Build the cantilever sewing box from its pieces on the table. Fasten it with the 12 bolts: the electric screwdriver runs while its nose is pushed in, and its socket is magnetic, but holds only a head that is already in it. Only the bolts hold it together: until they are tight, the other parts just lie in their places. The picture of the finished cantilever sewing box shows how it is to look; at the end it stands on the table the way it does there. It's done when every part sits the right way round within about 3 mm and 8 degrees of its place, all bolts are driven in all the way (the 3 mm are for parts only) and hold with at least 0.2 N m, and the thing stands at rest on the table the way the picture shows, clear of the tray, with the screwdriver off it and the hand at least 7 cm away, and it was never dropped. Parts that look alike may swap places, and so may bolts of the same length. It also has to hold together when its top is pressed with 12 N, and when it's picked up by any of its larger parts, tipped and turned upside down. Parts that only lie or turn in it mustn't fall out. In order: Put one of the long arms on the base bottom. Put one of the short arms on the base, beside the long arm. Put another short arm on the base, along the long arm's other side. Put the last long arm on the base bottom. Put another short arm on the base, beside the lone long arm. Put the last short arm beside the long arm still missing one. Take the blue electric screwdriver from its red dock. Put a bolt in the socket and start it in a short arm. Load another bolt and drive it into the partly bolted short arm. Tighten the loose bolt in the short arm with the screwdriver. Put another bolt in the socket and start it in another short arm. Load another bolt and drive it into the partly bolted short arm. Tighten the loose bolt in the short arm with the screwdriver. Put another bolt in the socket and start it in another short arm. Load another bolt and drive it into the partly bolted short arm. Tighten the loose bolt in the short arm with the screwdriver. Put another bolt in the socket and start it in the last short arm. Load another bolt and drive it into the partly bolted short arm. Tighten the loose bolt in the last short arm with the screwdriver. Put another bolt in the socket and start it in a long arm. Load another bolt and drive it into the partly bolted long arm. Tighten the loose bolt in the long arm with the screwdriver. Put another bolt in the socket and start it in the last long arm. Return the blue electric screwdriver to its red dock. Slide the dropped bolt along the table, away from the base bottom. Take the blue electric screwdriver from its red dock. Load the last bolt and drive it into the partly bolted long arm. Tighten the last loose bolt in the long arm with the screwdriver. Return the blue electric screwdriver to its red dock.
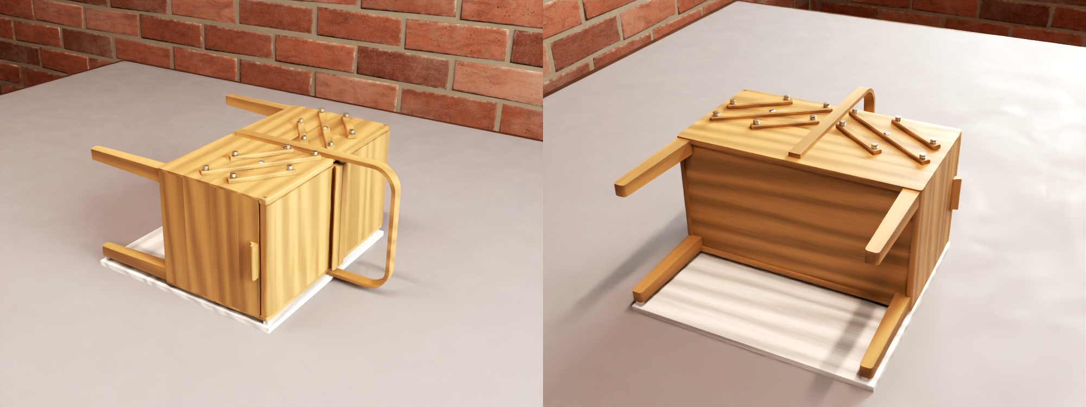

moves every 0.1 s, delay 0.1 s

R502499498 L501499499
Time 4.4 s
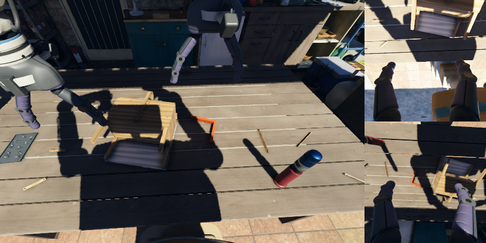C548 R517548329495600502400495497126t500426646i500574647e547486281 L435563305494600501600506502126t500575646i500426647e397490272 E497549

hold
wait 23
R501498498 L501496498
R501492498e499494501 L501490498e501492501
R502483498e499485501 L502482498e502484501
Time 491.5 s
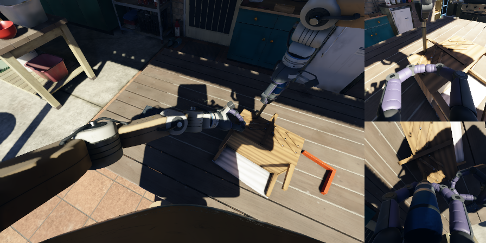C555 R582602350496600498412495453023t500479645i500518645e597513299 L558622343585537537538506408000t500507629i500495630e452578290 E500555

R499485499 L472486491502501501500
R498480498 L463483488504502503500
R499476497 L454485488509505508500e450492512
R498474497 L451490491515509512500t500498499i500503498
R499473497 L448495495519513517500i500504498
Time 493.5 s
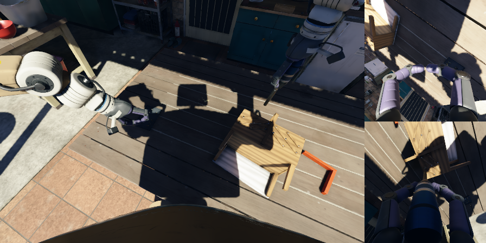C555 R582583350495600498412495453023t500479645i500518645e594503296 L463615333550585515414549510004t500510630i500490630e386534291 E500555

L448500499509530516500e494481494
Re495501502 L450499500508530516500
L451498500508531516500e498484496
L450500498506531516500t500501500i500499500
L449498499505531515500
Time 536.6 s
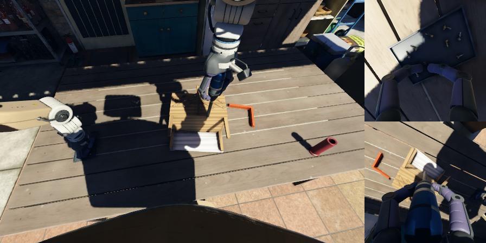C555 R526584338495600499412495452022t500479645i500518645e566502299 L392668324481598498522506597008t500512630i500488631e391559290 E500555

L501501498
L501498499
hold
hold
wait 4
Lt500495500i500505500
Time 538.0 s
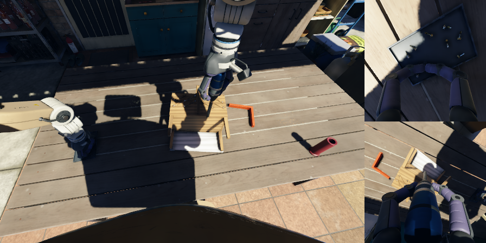C555 R526584338495600499412495452022t500479645i500518645e566502299 L392669324480598499523506597000t500507630i500493631e391559290 E500555

L501498498t500497498i500506496
hold
hold
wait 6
Le504498504
hold
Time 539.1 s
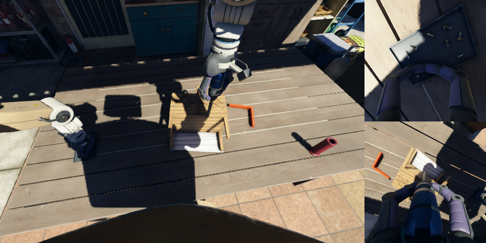C555 R526584338495600499412495452022t500479645i500518645e566502299 L392669324480598499523506597000t500507630i500494631e391559290 E500555

R504498499 L501496499e505495506
R511499500 L500492498500499500500
R520500502 L501485498501496498500
R529501504 L500474499503488493500
R535502506 L500464499504478487500
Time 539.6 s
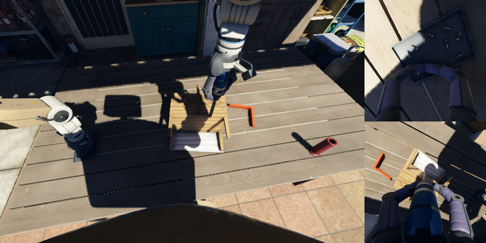C555 R531585338495600500412495452022t500479645i500518645e569502299 L392666323481598499520505598000t500507630i500494631e390555290 E500555

R540503507 L498455499504469481500
R541504507 L499451499503463476500
R542505507499500499500 L503450499501460475500t500497498
R543505506 L510452499497460475500
R542504507 L522457500494461475500
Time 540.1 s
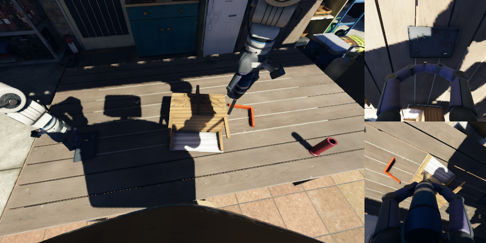C555 R552588343495600498412495452022t500479645i500518645e585503299 L395642325518598505460503591000t500507630i500494631e371543273 E500555

R541503507 L534465500492463477500
R540503508 L544475500491467481500
R539503508e510502499 L550484500491471484500
R538503508 L553490502491474486500
R536501508 L554492502491476487500
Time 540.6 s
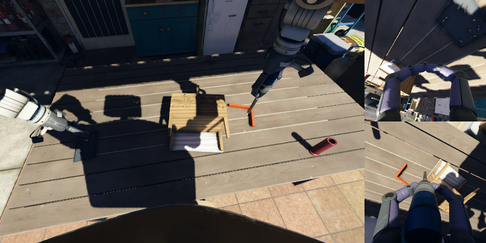C555 R571591348495600498412494452022t500479645i500518645e592505298 L413628328544589511423531555000t500507630i500494631e368544269 E500555

R528501505500500499500 L554492501491478488500i500505497
R518500502 L553492501490478487500
R509499500 L552493501489478487500e511510514
L553493501489478487500
L551492501489479487500
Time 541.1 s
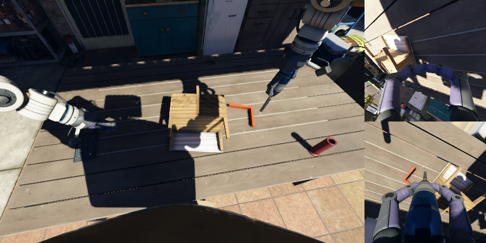C555 R583592351495600498412495452022t500479645i500518645e595507297 L443624331558580518418557509000t500507630i500494631e373550275 E500555

L552492500488479486500
L552492501487480486500
L551492501486480486500e519514517
L550492501486481487500
L551492502486481486500
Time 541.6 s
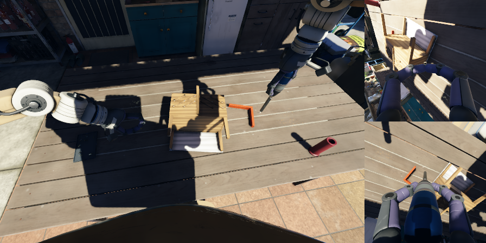C555 R583592351496600498412495452022t500479645i500518645e595506297 L469620334568569523439572466000t500507630i500494630e382557283 E500555

L550492502486482486500
L549492501485482486500
L551493501484482485500
L551494501484483485500
L551494501484484485500e534519510
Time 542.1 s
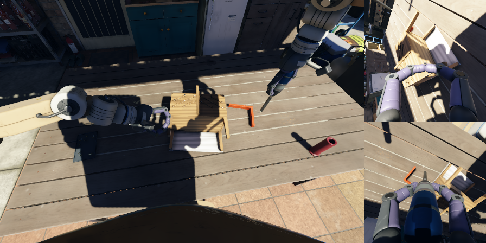C555 R583592351496600498412495452022t500479645i500518645e595506297 L492617336575560529470569434000t500507630i500494630e393566288 E500555

L551493502483485485500
L552493501483485485500
L552494501482485485500
L552494501482486485500
L552494501482487485500
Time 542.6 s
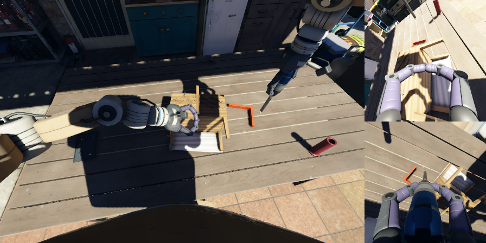C555 R583592351496600498412495452022t500479645i500518645e595506297 L521615338582547533511544411000t500507630i500494630e416579291 E500555

L551494502482488485500e546513498
L550495503483489486500
L546498504487492489500
L539500504491494492500
L533502506494496495500
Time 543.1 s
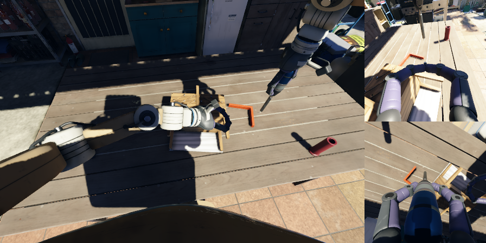C555 R583592351496600498412495452022t500479645i500518645e595506297 L545614339585539536533513407000t500507630i500494630e435583289 E500555

L528504507497498497500
L522504507499499499500e531486503
L516503505
L507501503
hold
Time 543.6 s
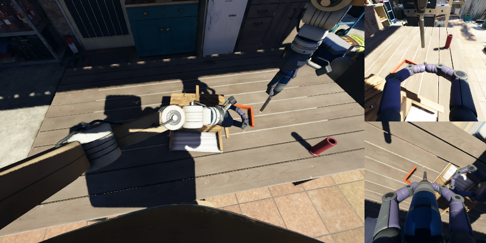C555 R583592351496600498412495452022t500479645i500518645e594506297 L559617343586537536537504407000t500507630i500494630e452579289 E500555

hold
hold
hold
Li500505498 B500500506
B500499518
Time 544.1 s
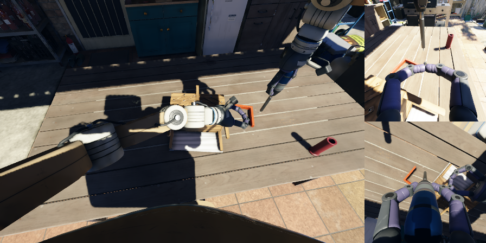C555 R583592351496600498412495452022t500479645i500518645e594506297 L560617343586537536537505407000t500507630i500494630e453579289 E500555

B500498533
B500498546
B500498557
B500497568
B500497573
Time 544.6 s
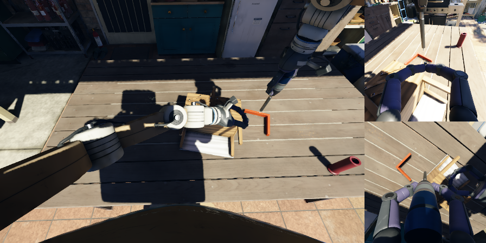C555 R582592351496600498412495452022t500479645i500518645e595506295 L560617343586537537537505407000t500507630i500494631e454579290 E500555

B500497575
B500497576
B500497569
L499498498 B500498563
B500498552
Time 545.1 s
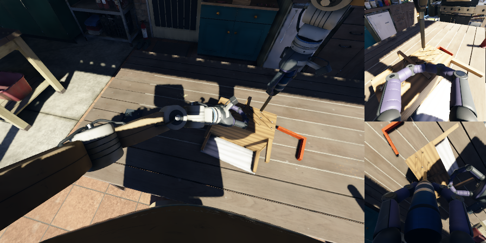C555 R583592351496600498412495452022t500479645i500518645e596506295 L560617343586537536537505407000t500507630i500494631e454579290 E500555

B500498538
B500499524
hold
hold
hold
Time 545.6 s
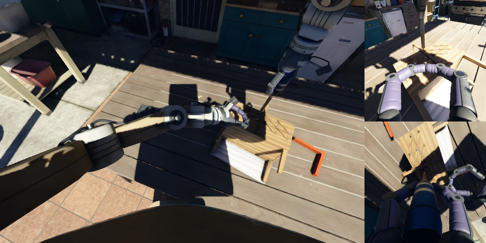C555 R583592351496600498412495452022t500479645i500518645e594506297 L560617343586537536537505407000t500507630i500494631e453579289 E500555

hold
hold
hold
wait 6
Le500492506
Le499487510
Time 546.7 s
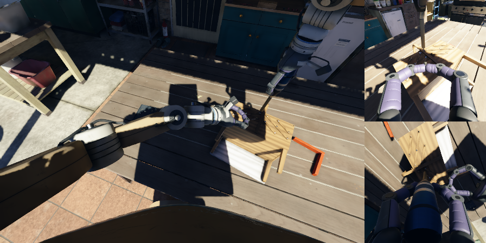C555 R583592351496600498412495452022t500479645i500518645e594506297 L560617343586537537537505407000t500507630i500494631e453579289 E500555

Le500487510
R499502497 L498502498
R499508496 L498509498
R499511496 L498512497
R499512497 L498513497
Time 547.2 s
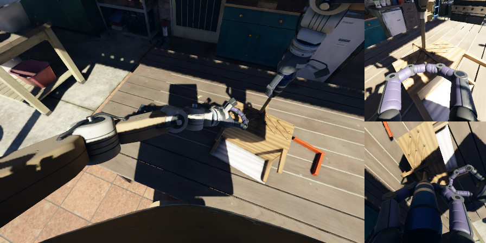C555 R583595350496600498412495452022t500479645i500518645e595507297 L560620343586537537537505407000t500507630i500494631e453576291 E500555

R499507498 L498508498
L498502498
R498498498
Rt500521492
hold
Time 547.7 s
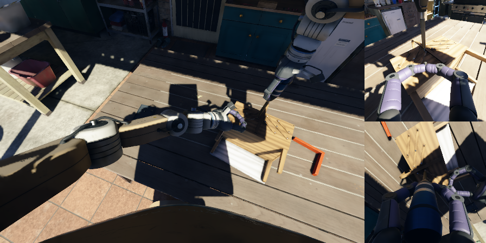C555 R582598350496600498412495452022t500479645i500518645e596509298 L559623343586537537537505407000t500507630i500495631e454577290 E500555

hold
Rt500521491i500470484
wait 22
Ri500470485
hold
hold
Li500504498
hold
hold
hold
hold
hold
hold
hold
hold
hold
hold
hold
hold
hold
hold
hold
hold
hold
hold
hold
hold
Lt500496497
hold
hold
hold
hold
hold
hold
hold
hold
hold
hold
hold
hold
hold
hold
hold
hold
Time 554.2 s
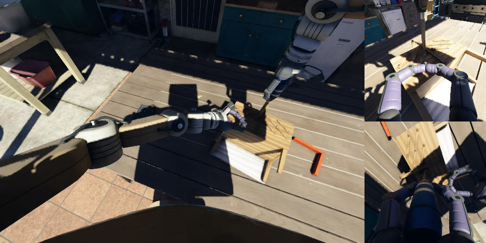C555 R582598350496600498412495452022t500479645i500518645e596509298 L560623343586537537537505407000t500507630i500495631e454577290 E500555

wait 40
R500498498
R500499498
R500499497
R500499497
R500499497
hold
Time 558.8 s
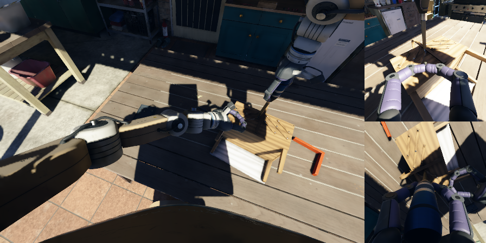C555 R583599350496600498412495452022t500479645i500518645e597510298 L560623343586537537537505407000t500507630i500495631e454577290 E500555

R499499498
hold
hold
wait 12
R498499498
R498501498t500522490
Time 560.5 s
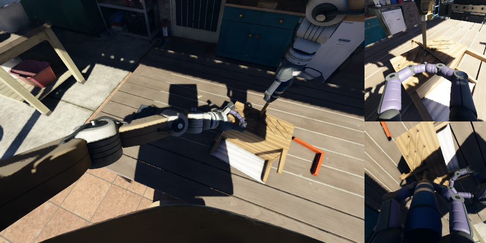C555 R583599350496600498412495452022t500479645i500518645e597510298 L560623343586537537537505407000t500507630i500495631e454577290 E500555

hold
hold
hold
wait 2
R499498498
R499500498
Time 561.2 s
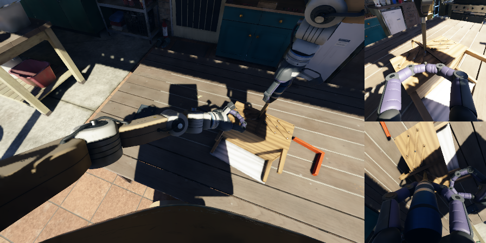C555 R583600350496600498412495452022t500479645i500518645e597511298 L560623343586537537537505407000t500507630i500495631e454577290 E500555

R500501498
R500500499
R499499499
hold
R499498498
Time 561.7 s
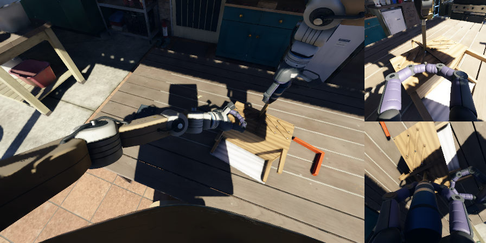C555 R583602350495600498412495452022t500479645i500518645e597511298 L560623343586537537537505407000t500507630i500495631e454577290 E500555

R499498497
hold
R498498497i500471486
hold
R498498499
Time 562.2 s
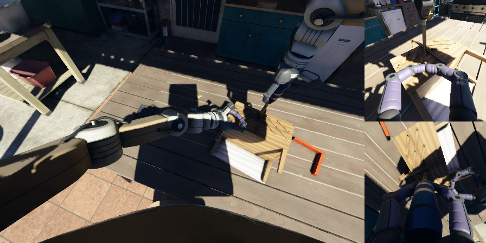C555 R583602349496600498412495452022t500479645i500518645e597511298 L560623343586537537537505407000t500507630i500495631e454577290 E500555

hold
R499498499
hold
R500498498
R500499497
R499500497e503507502
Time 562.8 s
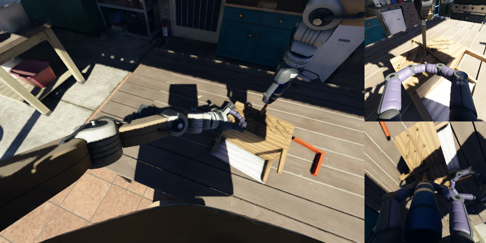C555 R583602350496600498412495452022t500479645i500518646e597511298 L559623343586537537537505407000t500507630i500495631e454577290 E500555

R499502498
R499503498
hold
R499502498
R499502498
